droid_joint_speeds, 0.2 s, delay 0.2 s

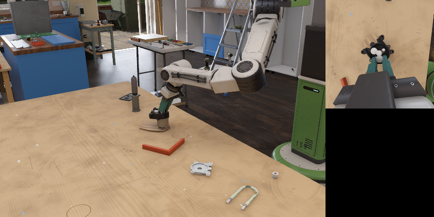R joints -41 60 104 109 -58 -60 1, 694 -244 110, 14 -46 -88, -95 -30 1, 19. Torso joints 489. Base. Camera 1374 985 645, -45 -82 -36, -87 49 -4

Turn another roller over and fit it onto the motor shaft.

[0.01, -0.01, 0.00, 0.00, 0.01, 0.00, -0.01, 1.00, 0.000, 0.000, 0.000, 0.00]
